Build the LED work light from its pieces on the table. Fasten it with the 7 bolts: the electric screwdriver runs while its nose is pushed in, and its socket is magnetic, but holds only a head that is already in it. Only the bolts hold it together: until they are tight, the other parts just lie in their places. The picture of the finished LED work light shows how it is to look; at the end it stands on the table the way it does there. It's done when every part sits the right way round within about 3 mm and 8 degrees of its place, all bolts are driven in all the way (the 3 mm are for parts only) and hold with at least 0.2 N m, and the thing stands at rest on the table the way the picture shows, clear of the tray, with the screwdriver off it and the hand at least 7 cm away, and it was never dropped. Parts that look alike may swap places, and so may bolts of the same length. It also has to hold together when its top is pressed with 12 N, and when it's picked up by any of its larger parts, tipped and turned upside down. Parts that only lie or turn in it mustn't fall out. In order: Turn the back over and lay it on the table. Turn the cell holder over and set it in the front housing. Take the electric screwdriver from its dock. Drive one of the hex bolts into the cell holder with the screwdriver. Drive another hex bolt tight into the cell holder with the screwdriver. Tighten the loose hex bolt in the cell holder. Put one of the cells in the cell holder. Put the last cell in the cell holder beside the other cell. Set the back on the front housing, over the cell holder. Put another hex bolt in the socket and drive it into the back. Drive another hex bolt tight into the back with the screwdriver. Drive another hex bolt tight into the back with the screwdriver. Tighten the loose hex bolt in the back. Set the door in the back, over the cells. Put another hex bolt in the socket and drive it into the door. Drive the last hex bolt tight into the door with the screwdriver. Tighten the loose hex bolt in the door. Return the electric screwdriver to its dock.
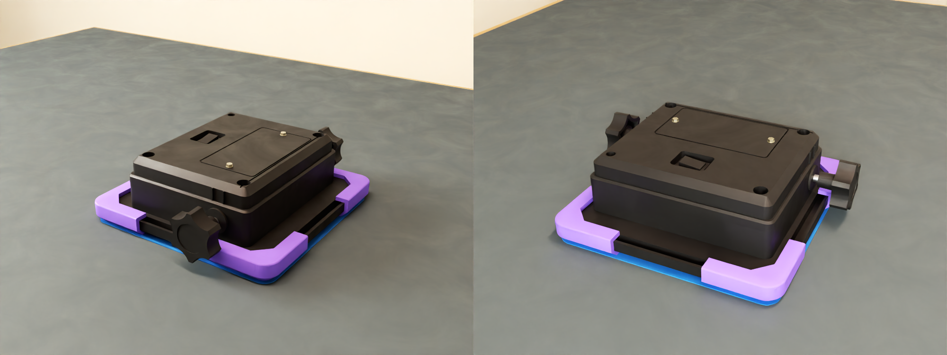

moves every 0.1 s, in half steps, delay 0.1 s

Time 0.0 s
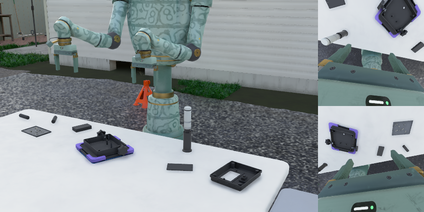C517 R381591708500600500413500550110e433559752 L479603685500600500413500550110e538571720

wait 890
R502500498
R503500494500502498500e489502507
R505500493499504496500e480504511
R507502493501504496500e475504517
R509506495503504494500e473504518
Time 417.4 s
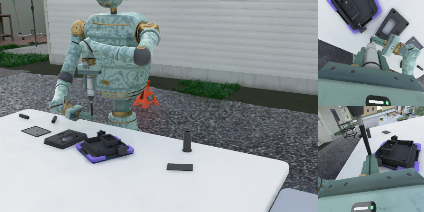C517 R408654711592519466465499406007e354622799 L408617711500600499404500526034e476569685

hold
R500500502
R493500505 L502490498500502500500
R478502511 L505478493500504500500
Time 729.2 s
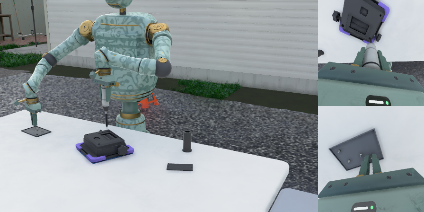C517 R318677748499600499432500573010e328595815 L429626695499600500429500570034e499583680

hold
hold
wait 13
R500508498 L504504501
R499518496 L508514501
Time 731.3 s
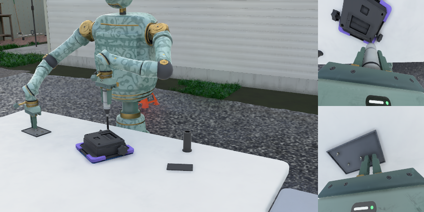C517 R318682747499600499431500573010e330598813 L431630694499600500429500570034e501585682

L500506502
L500504502e499512506
L502506502
hold
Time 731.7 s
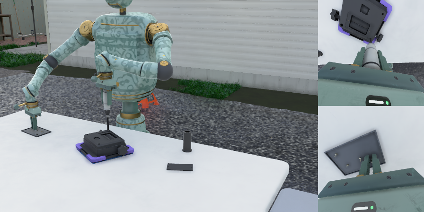C517 R318683747499600499432500573010e330598813 L431631695499600499429500570034e501587682

R500500500
hold
hold
hold
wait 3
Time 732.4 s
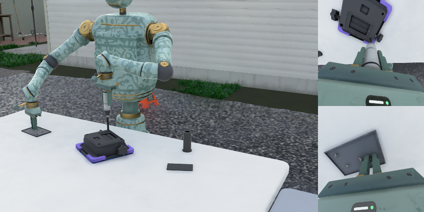C517 R318683747499600499432500573010e330598813 L431631695499600499429500570034e502587682

hold
hold
R500498500500500500490
hold
hold
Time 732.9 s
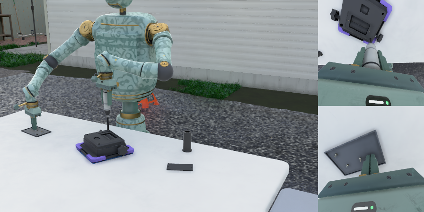C517 R318683747499600499432500573002e330598813 L431631695499600499429500570034e502587682

hold
hold
hold
hold
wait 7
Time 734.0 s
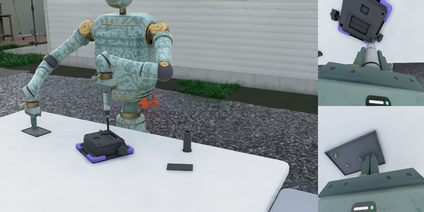C517 R318683747499600499432500573002e330598813 L431631695499600499429500570034e502587682

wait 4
L500500500
L500494500
hold
L502498498
L502500500
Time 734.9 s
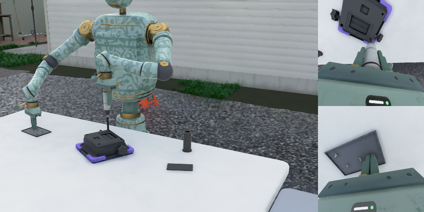C517 R318683747499600499432500573002e330598813 L430631695499600500429500570034e502587682

L502504502
hold
L500500500
hold
